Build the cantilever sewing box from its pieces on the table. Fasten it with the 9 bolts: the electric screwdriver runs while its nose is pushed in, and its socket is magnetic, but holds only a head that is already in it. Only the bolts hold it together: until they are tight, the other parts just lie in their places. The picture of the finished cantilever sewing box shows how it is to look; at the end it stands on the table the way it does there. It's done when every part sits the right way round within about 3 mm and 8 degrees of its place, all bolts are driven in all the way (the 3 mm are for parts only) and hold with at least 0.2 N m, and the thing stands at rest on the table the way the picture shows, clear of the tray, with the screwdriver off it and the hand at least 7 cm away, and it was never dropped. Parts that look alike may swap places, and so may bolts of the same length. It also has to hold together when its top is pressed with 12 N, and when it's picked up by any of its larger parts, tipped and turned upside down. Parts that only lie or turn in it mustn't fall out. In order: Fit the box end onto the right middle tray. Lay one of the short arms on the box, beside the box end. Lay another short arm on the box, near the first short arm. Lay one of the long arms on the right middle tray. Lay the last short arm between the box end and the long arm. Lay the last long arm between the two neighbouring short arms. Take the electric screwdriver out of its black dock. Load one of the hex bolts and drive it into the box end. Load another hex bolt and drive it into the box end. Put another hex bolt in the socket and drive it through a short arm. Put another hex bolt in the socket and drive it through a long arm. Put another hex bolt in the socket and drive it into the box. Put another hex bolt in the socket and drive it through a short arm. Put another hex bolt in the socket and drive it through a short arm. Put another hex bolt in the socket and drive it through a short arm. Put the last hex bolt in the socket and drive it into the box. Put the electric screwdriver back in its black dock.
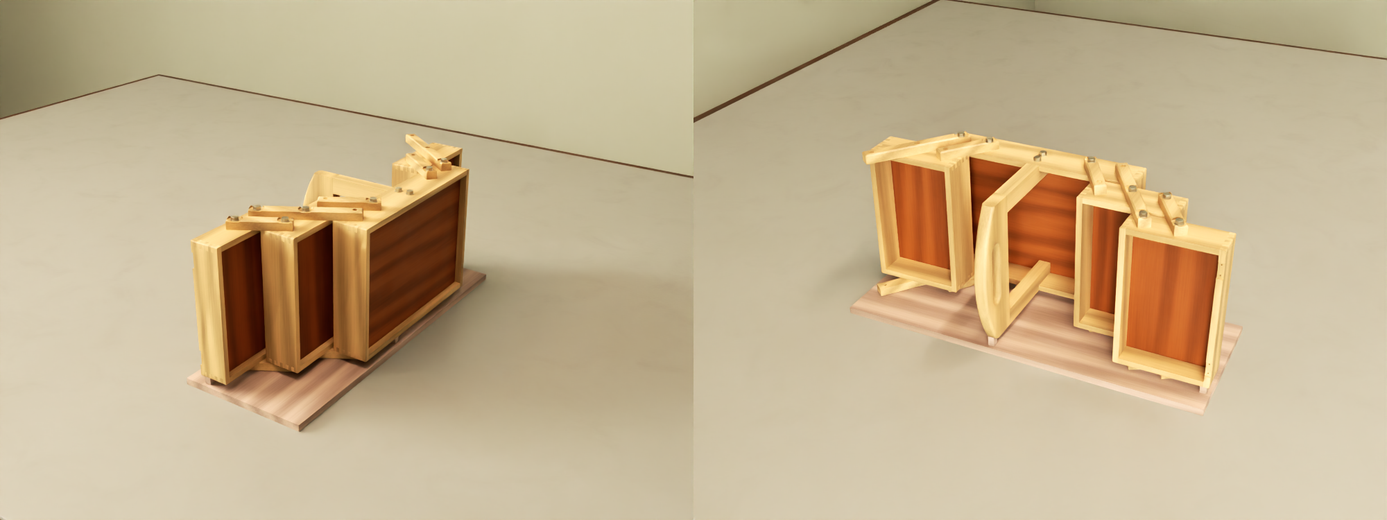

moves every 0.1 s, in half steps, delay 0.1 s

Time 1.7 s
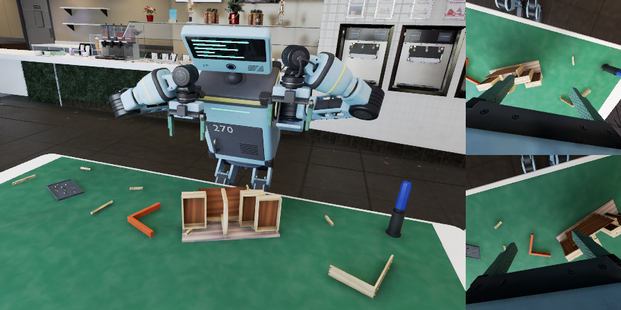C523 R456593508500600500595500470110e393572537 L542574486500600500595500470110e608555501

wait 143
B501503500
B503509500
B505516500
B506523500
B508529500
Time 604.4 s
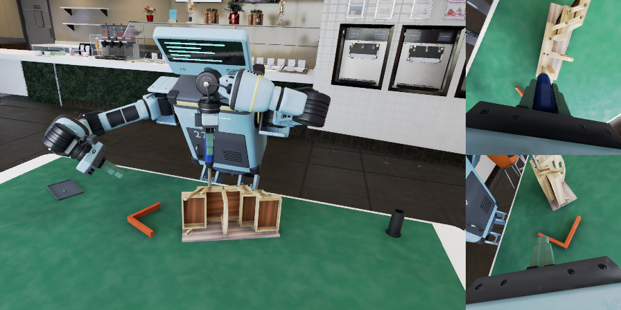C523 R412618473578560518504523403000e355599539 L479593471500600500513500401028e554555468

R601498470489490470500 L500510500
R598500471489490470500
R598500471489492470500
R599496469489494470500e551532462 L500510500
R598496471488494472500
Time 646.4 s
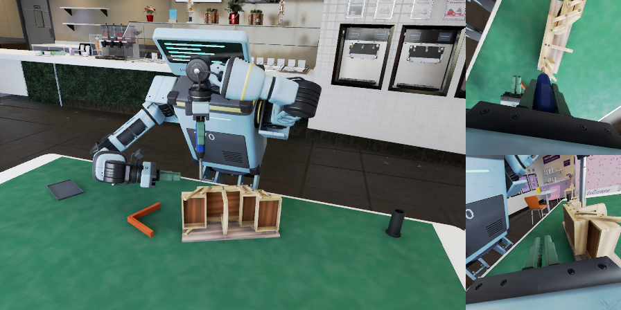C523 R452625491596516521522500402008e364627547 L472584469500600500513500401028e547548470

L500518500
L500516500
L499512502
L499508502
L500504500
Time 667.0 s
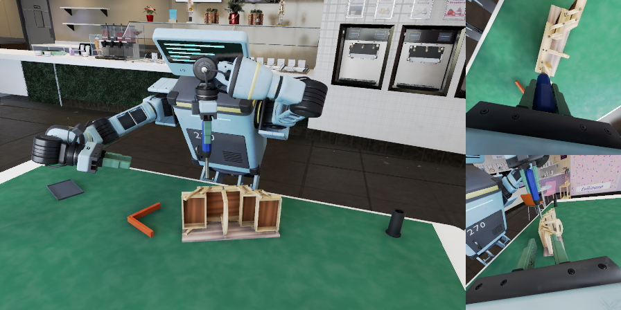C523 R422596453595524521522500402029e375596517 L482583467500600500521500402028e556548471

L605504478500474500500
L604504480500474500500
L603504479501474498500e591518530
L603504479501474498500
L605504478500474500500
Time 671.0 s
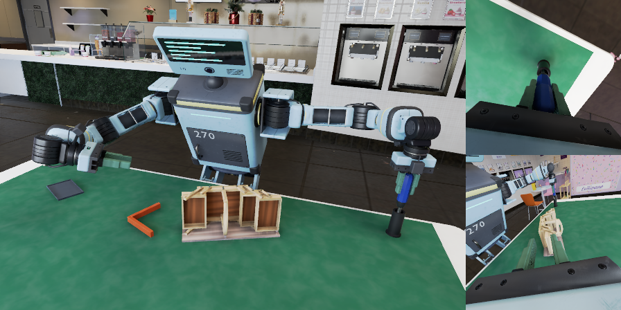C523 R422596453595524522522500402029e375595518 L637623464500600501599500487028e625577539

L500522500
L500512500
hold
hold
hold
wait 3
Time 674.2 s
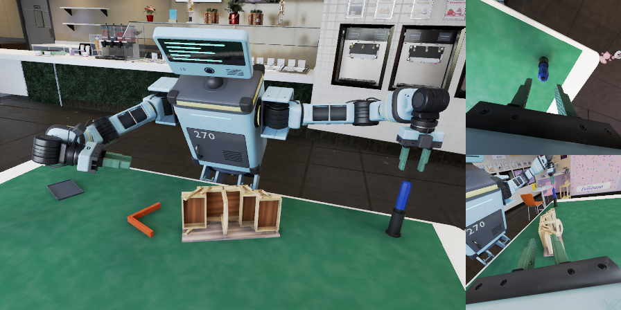C523 R422596453595524522522500402029e375595518 L637599464500600500599500487045e624572534

hold
hold
hold
hold
hold
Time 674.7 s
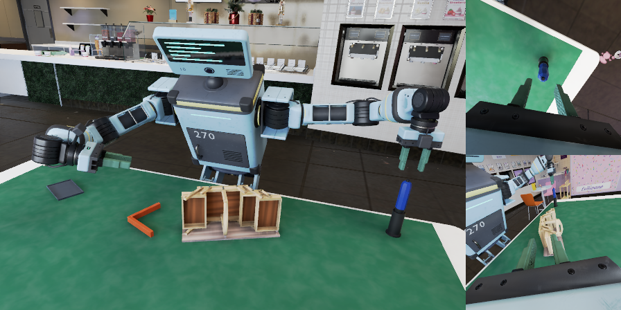C523 R422596453595524522522500402029e375595518 L637599464500600500599500487045e624572534

done
